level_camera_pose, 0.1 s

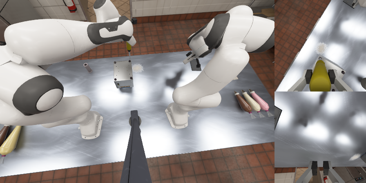R 462 780 633, -34 94 4, -75 -25 -61, 12. L -60 509 609, 37 89 27, 59 0 -81, 32. Camera 889, 0 92 39, 100 0 0
R616695408466594504425475439012 L485627402537589527559500419032

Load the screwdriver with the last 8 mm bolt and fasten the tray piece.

R626698408478597502439488422012 L485627402537589527559500419000
